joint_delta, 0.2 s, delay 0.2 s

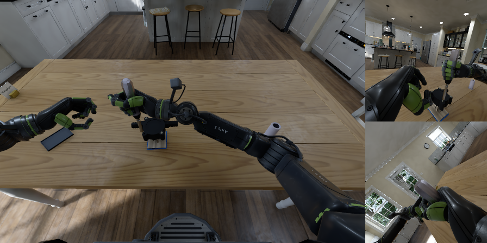R joints 53 14 -65 98 -85 18 -130, 395 210 286, -49 87 2, 87 49 6, 0, tips 35 65 101, 20 41 66, 5 39 66, -10 34 62, -22 33 58. L joints -25 71 20 113 144 -38 -27, 411 278 227, 10 -84 -53, -89 16 -42, 5, tips 17 -33 107, 18 -62 108, 6 -43 74, -10 -40 66, -21 -39 60. Torso joints 375. Base. Head 0 50. Camera 99 3 579, 64 0 -77, 0 -100 0

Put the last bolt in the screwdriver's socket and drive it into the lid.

R503501498500497501504500t500502499i500505491m500505489r499511493l500508491 L624587429443484375473500t501500500i500500500m500500500r500500500l500500500 T501 B500500500
